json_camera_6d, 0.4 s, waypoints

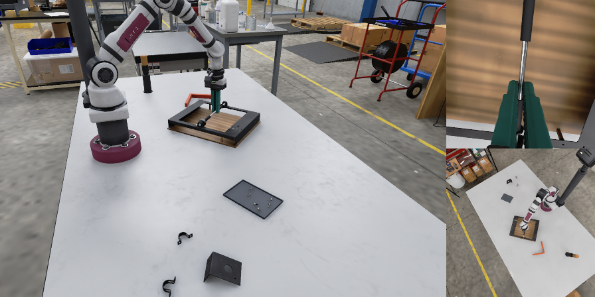R -31 -164 1259, -1 86 51, -91 -22 36, 6. Camera 575, 1 -86 -52
{"arm": {"position": [-0.031, -0.164, 1.259], "rotation": [-0.420, 0.462, -0.781, -0.907, -0.224, 0.356], "gripper": 0.006}}

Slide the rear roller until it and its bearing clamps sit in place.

{"arm": {"position": [-0.022, -0.160, 1.254], "rotation": [-0.484, 0.444, -0.754, -0.875, -0.259, 0.409], "gripper": 0.005}}
